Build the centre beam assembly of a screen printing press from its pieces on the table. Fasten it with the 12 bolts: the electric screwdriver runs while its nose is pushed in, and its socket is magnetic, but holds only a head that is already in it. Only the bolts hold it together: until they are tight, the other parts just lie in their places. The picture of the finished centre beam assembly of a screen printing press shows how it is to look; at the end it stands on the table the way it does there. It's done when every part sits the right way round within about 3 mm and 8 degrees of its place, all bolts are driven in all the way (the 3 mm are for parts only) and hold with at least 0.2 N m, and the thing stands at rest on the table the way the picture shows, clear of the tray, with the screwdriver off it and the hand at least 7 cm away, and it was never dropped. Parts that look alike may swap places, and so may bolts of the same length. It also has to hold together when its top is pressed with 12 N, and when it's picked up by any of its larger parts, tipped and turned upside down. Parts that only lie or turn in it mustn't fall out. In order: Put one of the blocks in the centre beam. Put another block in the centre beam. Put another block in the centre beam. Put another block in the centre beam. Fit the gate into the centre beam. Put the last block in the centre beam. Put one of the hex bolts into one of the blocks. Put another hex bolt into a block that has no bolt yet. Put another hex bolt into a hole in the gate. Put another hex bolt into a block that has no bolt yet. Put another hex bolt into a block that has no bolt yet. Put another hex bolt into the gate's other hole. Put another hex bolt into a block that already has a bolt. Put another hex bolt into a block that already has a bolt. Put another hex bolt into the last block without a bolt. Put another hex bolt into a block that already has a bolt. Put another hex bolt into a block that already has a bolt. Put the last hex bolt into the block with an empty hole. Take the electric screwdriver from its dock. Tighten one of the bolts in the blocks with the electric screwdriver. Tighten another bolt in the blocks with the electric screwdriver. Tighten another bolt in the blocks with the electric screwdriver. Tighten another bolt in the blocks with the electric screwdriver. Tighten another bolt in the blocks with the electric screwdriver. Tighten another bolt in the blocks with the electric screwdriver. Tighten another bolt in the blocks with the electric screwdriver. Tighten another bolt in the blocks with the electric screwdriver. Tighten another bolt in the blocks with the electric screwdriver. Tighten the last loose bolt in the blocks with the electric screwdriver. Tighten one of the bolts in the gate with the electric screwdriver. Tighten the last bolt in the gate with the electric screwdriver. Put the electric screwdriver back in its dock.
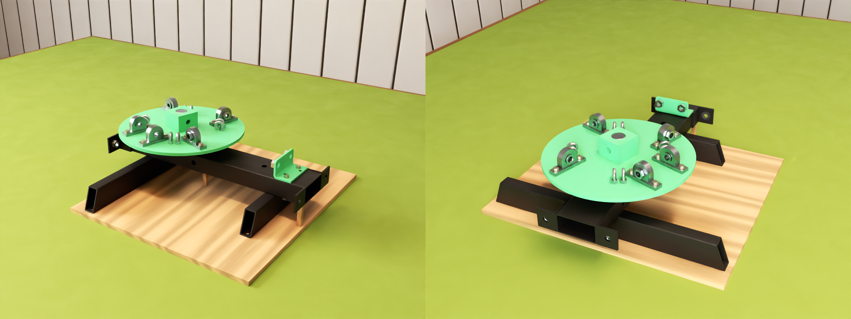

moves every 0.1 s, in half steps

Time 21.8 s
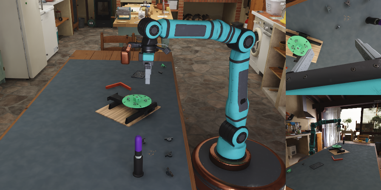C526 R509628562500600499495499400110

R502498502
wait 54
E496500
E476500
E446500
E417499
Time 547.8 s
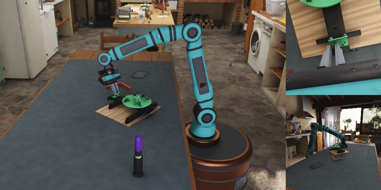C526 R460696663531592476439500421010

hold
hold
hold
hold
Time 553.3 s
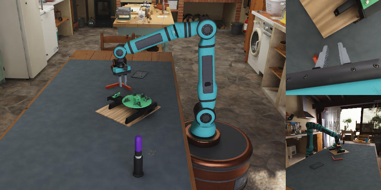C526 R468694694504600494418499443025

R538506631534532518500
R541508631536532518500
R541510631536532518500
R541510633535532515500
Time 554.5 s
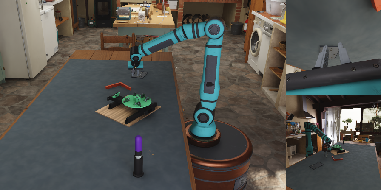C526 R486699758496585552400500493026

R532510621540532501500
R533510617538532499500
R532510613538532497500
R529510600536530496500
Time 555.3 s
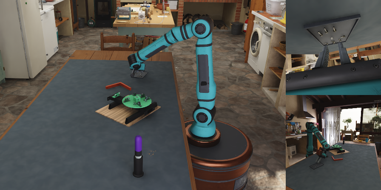C526 R495705789517563576403500522026

R505508513
hold
hold
hold
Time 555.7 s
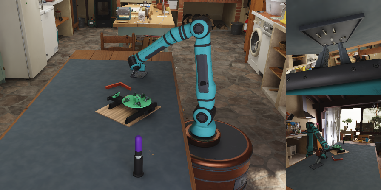C526 R495706791518562577403499523026

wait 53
R501498498500500500487
R502502500
R502508501
R503512503
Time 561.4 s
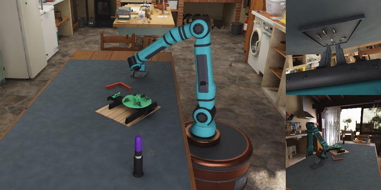C526 R495707791518562577403500523013

R503514503
R502514501
R502512501
R502508501
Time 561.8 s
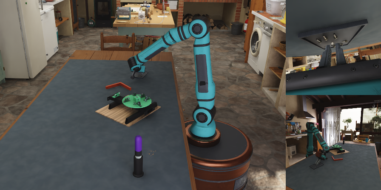C526 R495709792518562577403500524013

hold
hold
R502500500
hold
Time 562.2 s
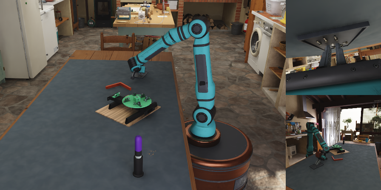C526 R495710792518562577403500524013

R502498500500500500487
hold
hold
hold
hold
hold
hold
hold
R501498498
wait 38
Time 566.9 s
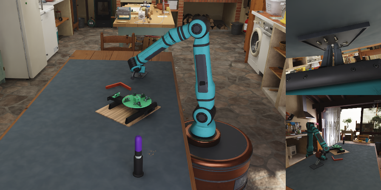C526 R495710792518562577403500524006

R500488498
R500470498
R500446492
R501426477498498500500
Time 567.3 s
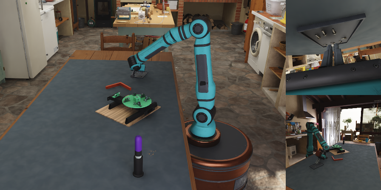C526 R495705792518562577403500523006

R503416454492496502500
R503416429483492504500
R505424406475490508500
R502434391471488508500
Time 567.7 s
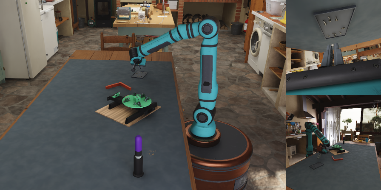C526 R495693780513569571402499519006

R500444382469488508500
R498452374469488508500
R500460370467488508500
R500466368469488507500
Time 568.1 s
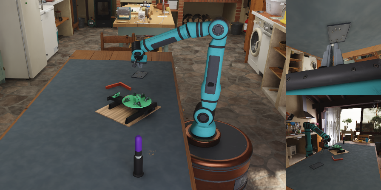C526 R495685760506580560401498513006

R500470367469488506500
R500472367468488506500
R502474367468488505500
R502474367468488505500
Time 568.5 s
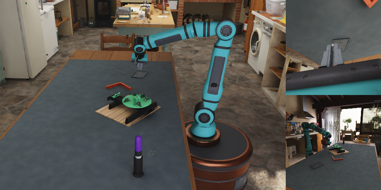C526 R495681739499589546400496506006

R502476367468490504500
R500478370470490504500
R500482368470490501500
R497482366470490503500
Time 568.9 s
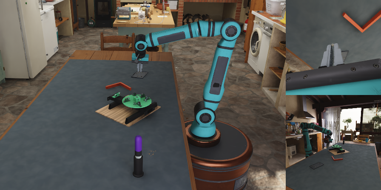C526 R495677718495595531400495501006

R497484364468490503500
R499484364468490502500
R500486362468490502500
R502486360470490502500
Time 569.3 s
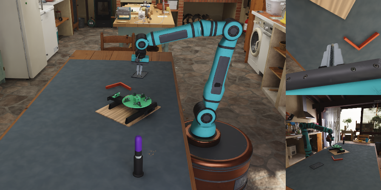C526 R494675696493599515400493497006

R503490360468490501500
R503492364468490501500
R502494368468490500500
R502494366468488500500
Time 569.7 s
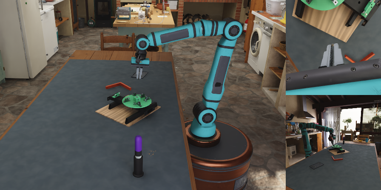C526 R495674674492600498401492492006

R503498364468488500500
R501500364468490499500
R501506363466490497500
R501512363466490496500
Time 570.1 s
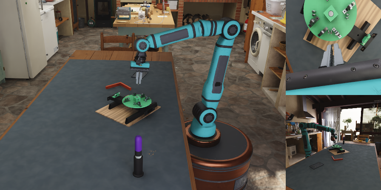C526 R495674652493598480401491488006

R501520367464490496500
R502526371464490497500
R502534383464490497500
R501544397470490498500
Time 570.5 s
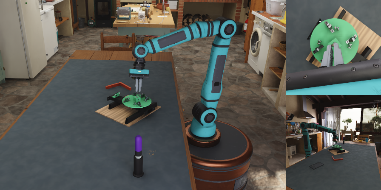C526 R495679631497592462402490484006

R501548421476494496500
R501550449
R500542476
R502528490
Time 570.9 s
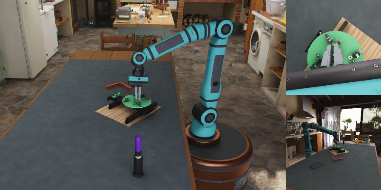C526 R495686623499589455402490482006

R502516498
hold
hold
hold
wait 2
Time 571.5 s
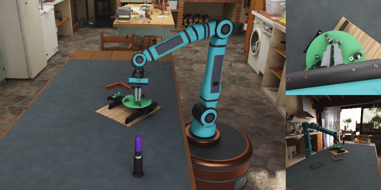C526 R495688623499589455402490482006

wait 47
R502498500
R502500500500506502500
R504504501500510502500
R504504501
R504506501
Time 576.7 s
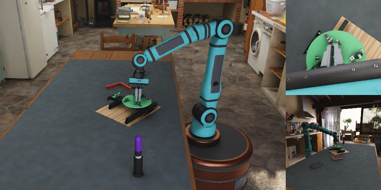C526 R495689623497589455402489486006

R502504502
hold
R500500502
hold
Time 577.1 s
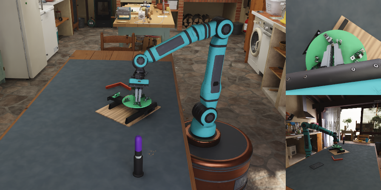C526 R495689623496589455401489487006

R500500500
R502500500
R502502500
hold
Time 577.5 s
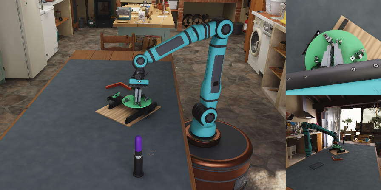C526 R495690623496589455401489487006

hold
hold
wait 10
R502498500500500500514
R502498500500500500504
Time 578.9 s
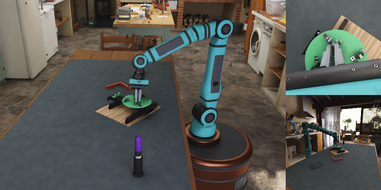C526 R495690623496589455401489487018

hold
hold
hold
hold
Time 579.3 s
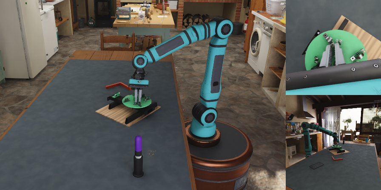C526 R495690623496589455401489487010

hold
hold
hold
hold
